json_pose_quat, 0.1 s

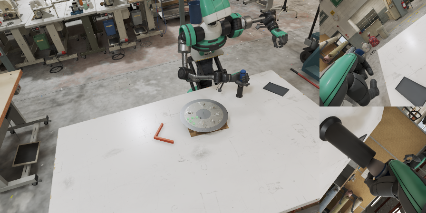R 650 28 137, 82 57 -8, -58 81 -13, 0, tips 35 64 103, 20 37 69, 5 36 68, -9 32 64, -22 30 62. L 530 297 269, 42 0 -91, -91 1 -42, 2, tips 17 -34 106, 18 -60 108, 7 -43 74, -10 -40 66, -21 -39 59. Base. Camera 1685 -771 1064, -75 12 -66, 26 96 -13
{"right": {"position": [0.650, 0.028, 0.137], "rotation": [0.659, -0.264, 0.685, 0.163], "gripper": 0.000, "thumb": [0.035, 0.064, 0.103], "index": [0.020, 0.037, 0.069], "middle": [0.005, 0.036, 0.068], "ring": [-0.009, 0.032, 0.064], "little": [-0.022, 0.030, 0.062]}, "left": {"position": [0.530, 0.297, 0.269], "rotation": [0.152, -0.688, 0.693, -0.154], "gripper": 0.002, "thumb": [0.017, -0.034, 0.106], "index": [0.018, -0.060, 0.108], "middle": [0.007, -0.043, 0.074], "ring": [-0.010, -0.040, 0.066], "little": [-0.021, -0.039, 0.059]}, "base": [0.000, 0.000, 0.000]}

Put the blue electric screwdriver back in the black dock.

{"right": {"position": [0.649, 0.031, 0.138], "rotation": [0.660, -0.265, 0.684, 0.161], "thumb": [0.034, 0.066, 0.102], "index": [0.020, 0.044, 0.056], "middle": [0.005, 0.043, 0.057], "ring": [-0.010, 0.042, 0.055], "little": [-0.021, 0.039, 0.049]}, "left": {"position": [0.530, 0.298, 0.269], "gripper": 0.003, "index": [0.018, -0.060, 0.107], "middle": [0.007, -0.043, 0.075], "ring": [-0.010, -0.041, 0.066]}}
